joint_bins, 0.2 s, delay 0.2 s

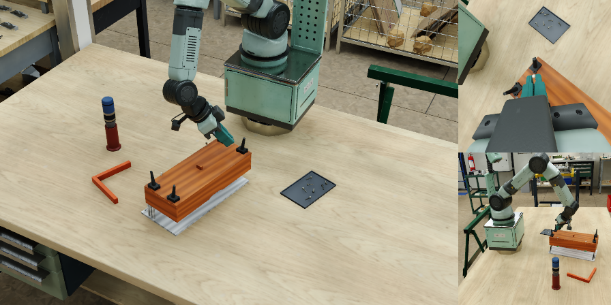R joints 14 45 12 110 20 54 -144, 365 33 162, -39 44 -81, 80 60 -7, 6. Camera 1664 733 1239, -70 -38 -61, -47 88 0

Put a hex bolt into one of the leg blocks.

128 128 128 129 128 127 128 0
